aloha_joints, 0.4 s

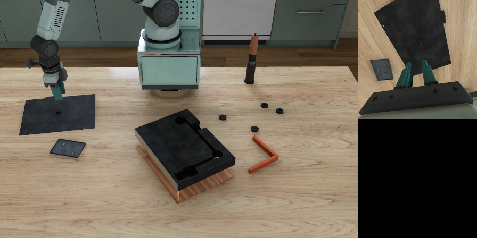R joints 63 44 8 107 -18 35 -128, 235 -423 135, -10 1 -100, -99 7 10, 27. Camera 1460 63 1033, -77 -1 -64, -1 100 -1
[1.103, 0.761, 0.143, 1.869, -0.310, 0.604, -2.236, 0.29]

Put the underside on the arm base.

[1.182, 0.863, 0.158, 1.785, -0.415, 0.582, -2.431, 0.29]
